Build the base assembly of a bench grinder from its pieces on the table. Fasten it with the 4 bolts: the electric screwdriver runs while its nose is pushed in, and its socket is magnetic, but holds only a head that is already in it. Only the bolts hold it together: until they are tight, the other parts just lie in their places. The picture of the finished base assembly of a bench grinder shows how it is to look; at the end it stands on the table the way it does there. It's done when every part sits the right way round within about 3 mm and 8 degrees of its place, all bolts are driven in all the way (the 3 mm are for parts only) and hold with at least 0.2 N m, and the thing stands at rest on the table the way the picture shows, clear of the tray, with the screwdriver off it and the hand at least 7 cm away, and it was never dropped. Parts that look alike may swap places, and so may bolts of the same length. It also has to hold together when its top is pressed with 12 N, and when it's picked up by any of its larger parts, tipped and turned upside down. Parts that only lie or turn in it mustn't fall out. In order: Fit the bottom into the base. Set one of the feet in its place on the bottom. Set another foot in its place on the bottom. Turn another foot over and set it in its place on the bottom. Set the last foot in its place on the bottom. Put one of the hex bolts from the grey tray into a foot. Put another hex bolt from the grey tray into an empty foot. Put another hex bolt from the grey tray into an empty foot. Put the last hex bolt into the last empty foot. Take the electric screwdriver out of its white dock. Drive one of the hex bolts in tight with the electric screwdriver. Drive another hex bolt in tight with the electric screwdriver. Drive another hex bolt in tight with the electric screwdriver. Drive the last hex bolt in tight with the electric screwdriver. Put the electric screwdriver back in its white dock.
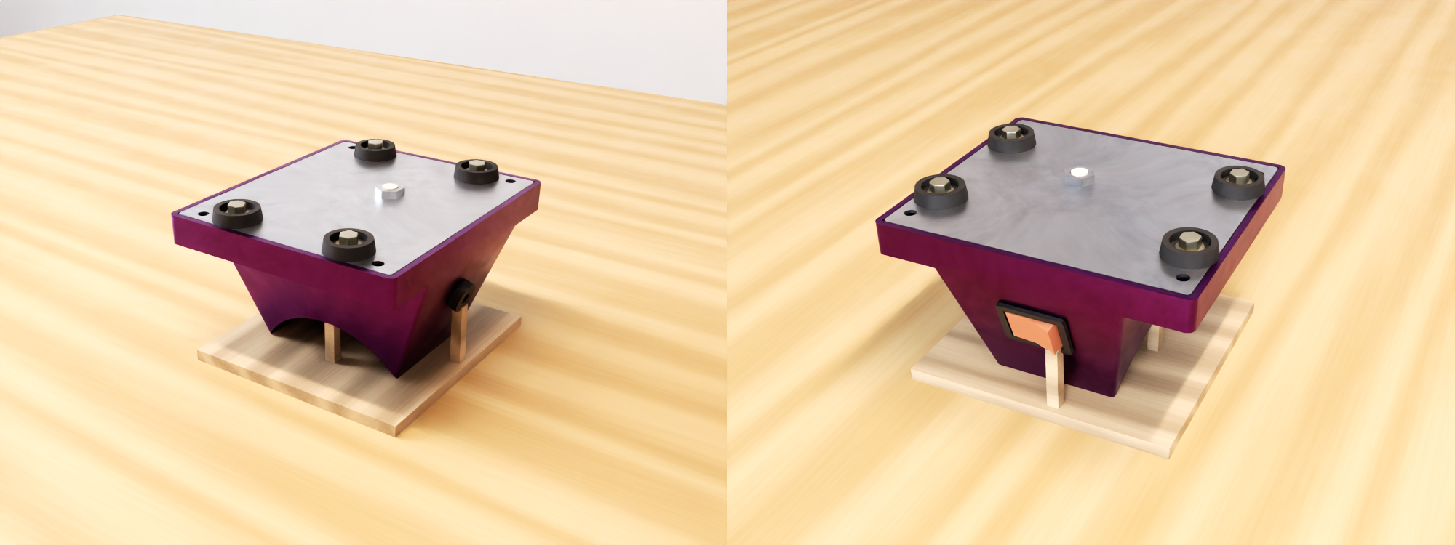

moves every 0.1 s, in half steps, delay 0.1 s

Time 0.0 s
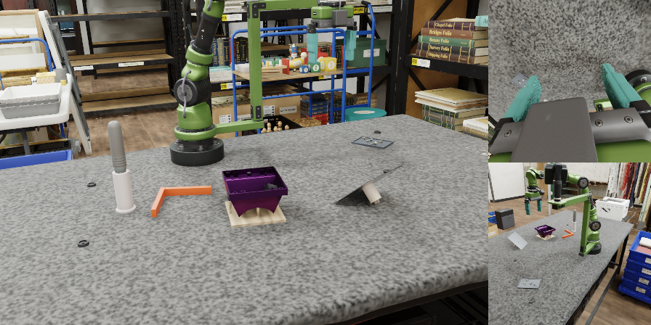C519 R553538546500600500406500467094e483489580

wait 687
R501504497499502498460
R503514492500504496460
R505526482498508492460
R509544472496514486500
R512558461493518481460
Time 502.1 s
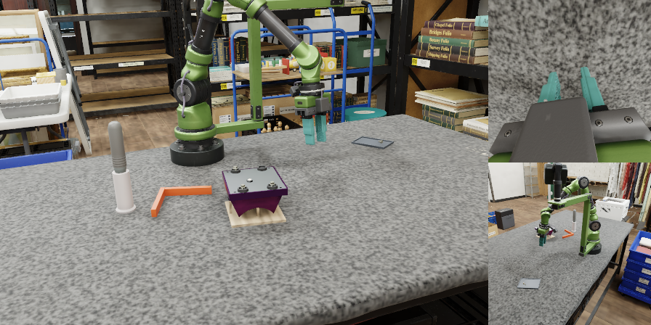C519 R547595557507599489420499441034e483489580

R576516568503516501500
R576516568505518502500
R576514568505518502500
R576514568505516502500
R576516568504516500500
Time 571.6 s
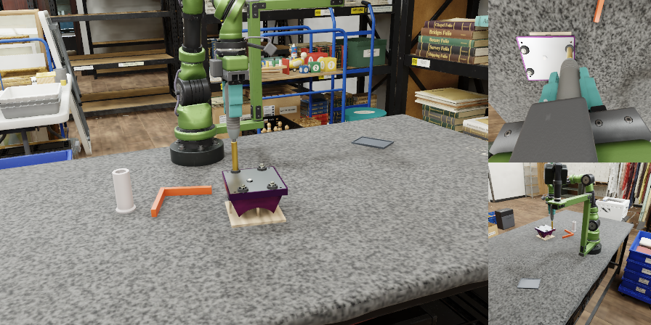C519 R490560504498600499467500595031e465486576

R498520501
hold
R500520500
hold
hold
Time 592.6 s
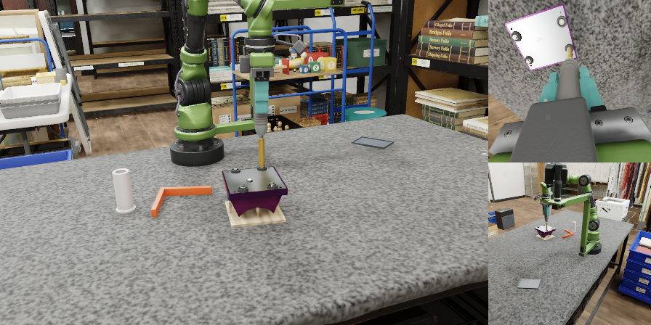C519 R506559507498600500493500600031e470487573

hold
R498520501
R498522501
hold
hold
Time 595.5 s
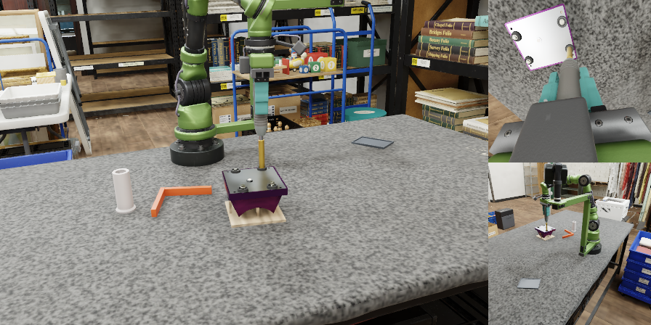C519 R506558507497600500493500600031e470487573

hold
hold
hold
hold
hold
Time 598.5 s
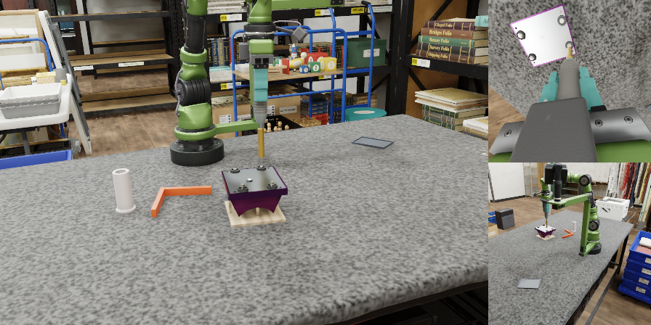C519 R506551506497600500495500600031e470487574

R503502417500520500500
R505514407500522500500
R504516414499520498500
R504512429497516499500
R501508451498512501500
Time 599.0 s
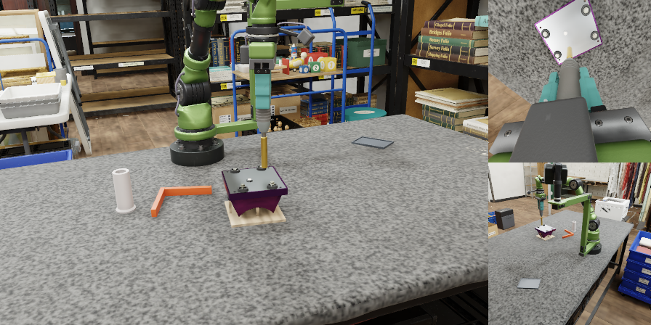C519 R507552486498600501513499599031e477496557

R502504471500508500500
hold
R501500497
hold
hold
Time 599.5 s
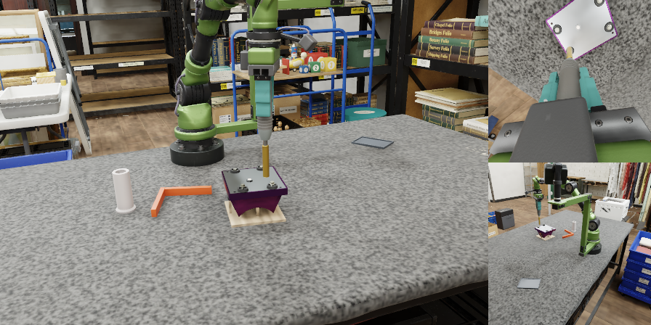C519 R507553478498600501519500598031e480501550

Re509500505
hold
R500498500
hold
hold
hold
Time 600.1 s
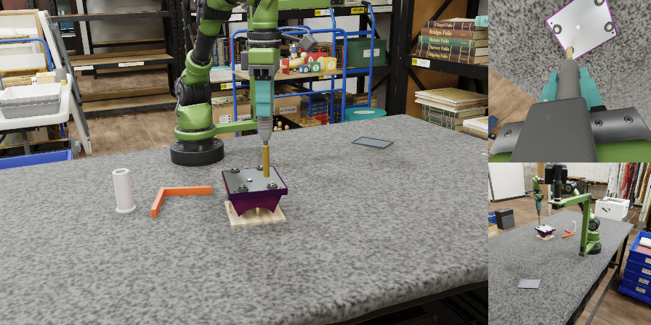C519 R507553479498600501519500598031e481501550

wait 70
R508502498
R518510496
R519514498
R511510499
R504506500
R500504500
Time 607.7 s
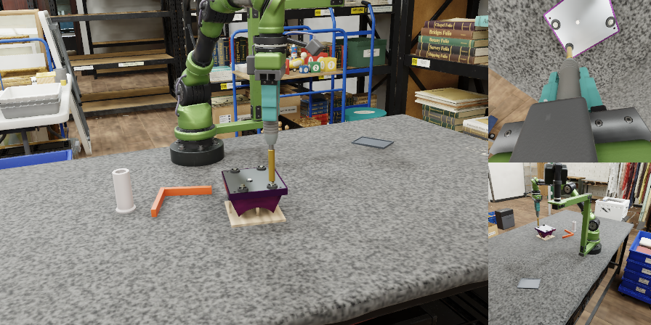C519 R510556478498600501519500598031e482502549

hold
R498502501
hold
R499502503500500500500
hold
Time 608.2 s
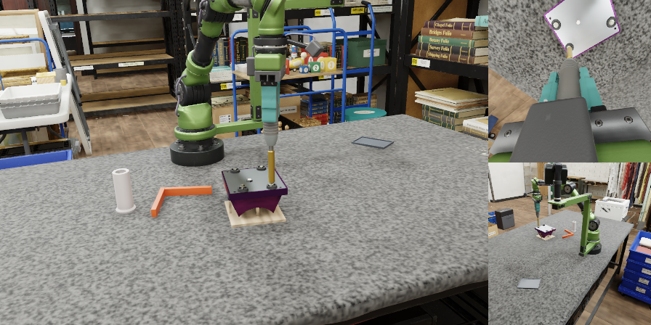C519 R510556478497600500519500598031e482502550

R501504502
hold
hold
hold
hold
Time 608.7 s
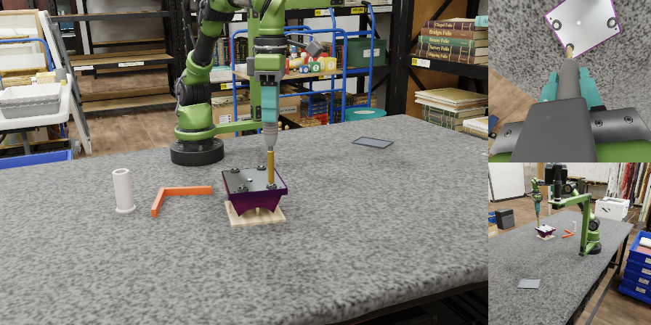C519 R510556478497600500519501598031e482501550

hold
Re507502501
R501502502
R501498502
R501496502
R503496501
R503500501
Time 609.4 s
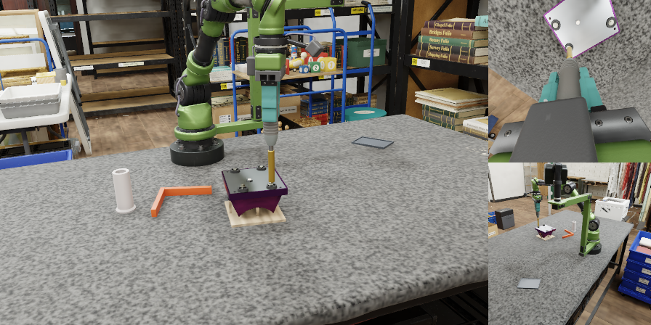C519 R510556478497600500519500598031e483502550

R500504500
R500506500
hold
hold
hold
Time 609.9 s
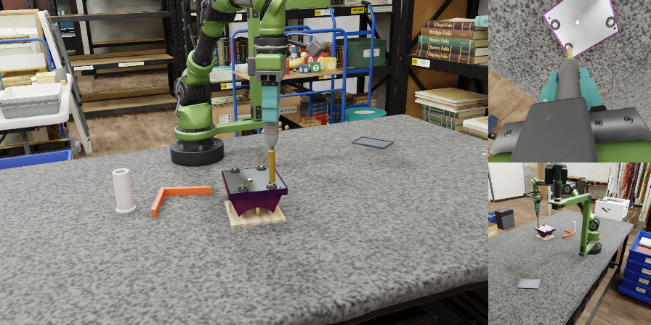C519 R511556478497600500519500598031e483502550

hold
hold
R500506500
R500508500
R500510500
hold
R500510500
hold
R500510500
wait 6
R500512500
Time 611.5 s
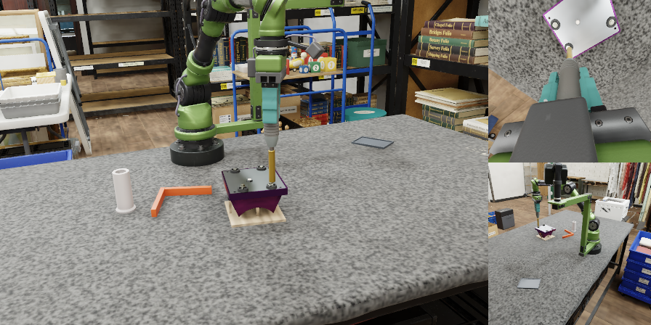C519 R511557478497600500519500598031e483502550

hold
hold
R501512502
hold
hold
hold
R501514502
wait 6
Re511502504
R501506502
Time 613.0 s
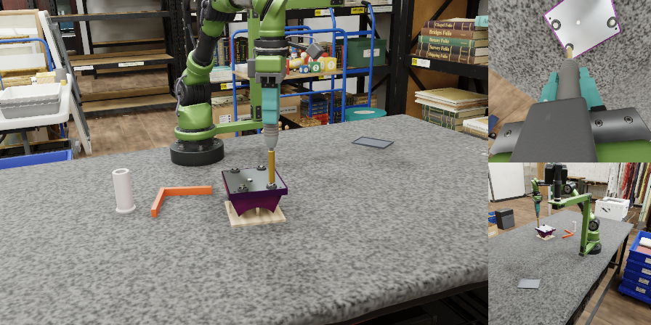C519 R510557478497600499519501598031e483501551

R501492502
R496482500
R484482503
R478482501
R487490502
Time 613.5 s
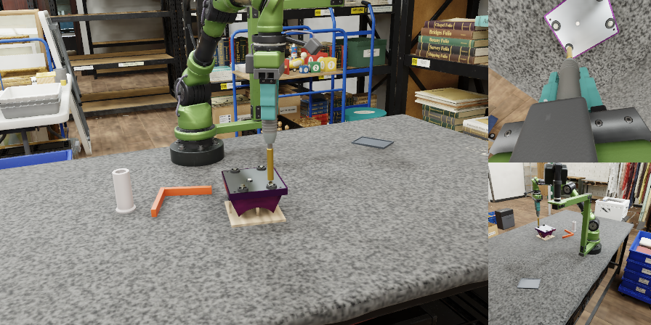C519 R509555478498600501519500598031e484501551

hold
hold
hold
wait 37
R504502498
R513510494
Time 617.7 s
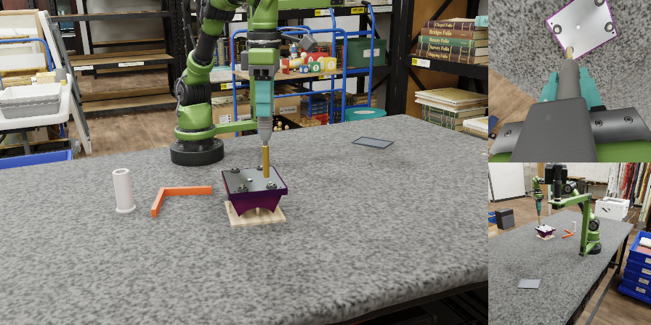C519 R507554479498600500519500598031e483501552

R513514494
R507510497
R502504499
R500504500
R501502502
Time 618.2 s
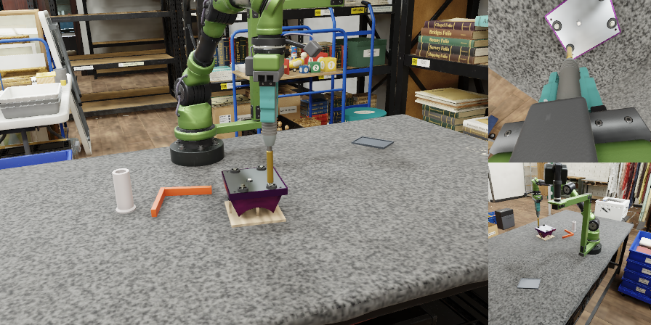C519 R509556478498600501519500598031e484502550

R504500503
R506500504
R507502506
hold
R501504502
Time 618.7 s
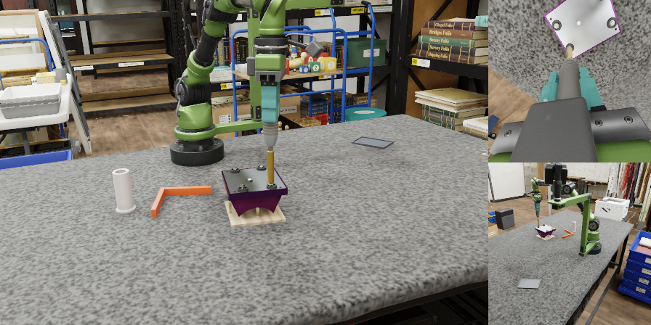C519 R510556478496600499519501598031e485502551

hold
R500506500
hold
R501504502
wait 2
R501502502
R501498502
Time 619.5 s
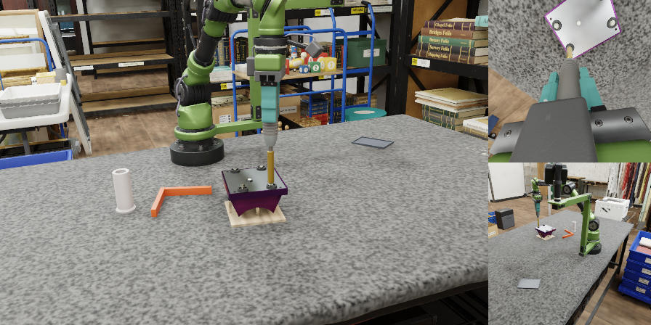C519 R510556478497600499519501598031e485502551

R501498502
R504498503
hold
R501504502
R501506502
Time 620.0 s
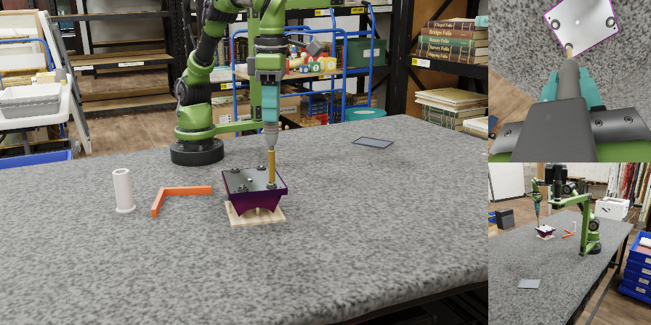C519 R511556478497600500519500598031e485502551

hold
R500506500
hold
hold
hold
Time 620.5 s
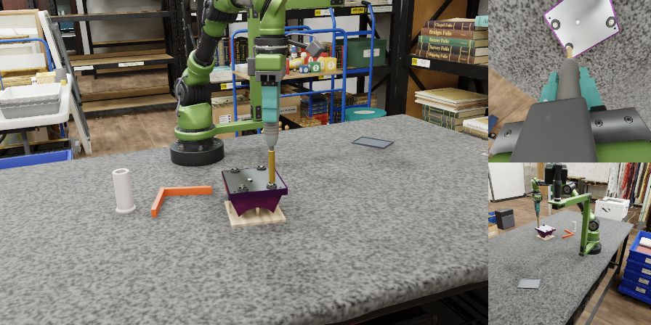C519 R511556478497600500519501598031e485502551

hold
R501508502
R501510502
R501510502
R498510501
R501510502
R501510502
